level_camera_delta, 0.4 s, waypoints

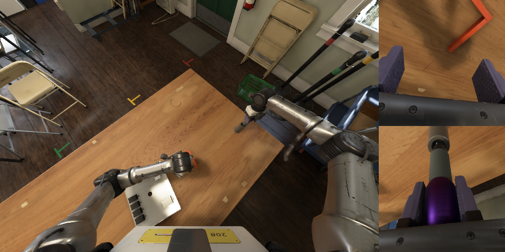R 358 674 304, 4 97 -22, 97 1 24, 36. L -29 710 48, 0 100 0, 51 -1 86, 94. Base. Head 0 69. Camera 883, 0 93 36, 100 0 0

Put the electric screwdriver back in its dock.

R501513501500500500464 L500500501 B500500500
